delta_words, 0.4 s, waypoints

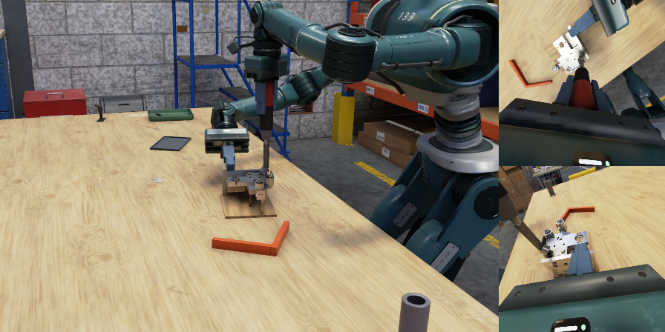R -41 422 1310, 13 37 -92, -99 0 -14, 0. L 43 276 1293, 1 100 0, 62 -1 78, 31. Base. Camera 1267, 0 31 95, 100 -1 0

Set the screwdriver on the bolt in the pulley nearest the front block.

R down 4 tipaway 1 L left 2 down 4 away 1 tipaway 0 close 31 B500500500
